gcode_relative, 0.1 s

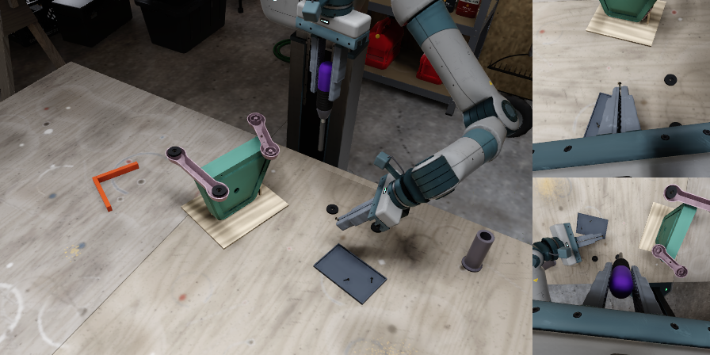R 510 285 430, 0 0 -100, -16 -99 0, 33. L 541 380 116, 10 -60 -79, -98 -18 1, 2. Base. Camera 1257 616 976, -61 -38 -70, -53 85 0

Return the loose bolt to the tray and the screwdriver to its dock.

T1 G91 G1 X0.0 Y0.0 Z0.0 A0.0 B0.0 C0.0 S23.0
T2 G91 G1 X5.0 Y11.5 Z-14.1 A6.8 B1.4 C0.5 S4.4
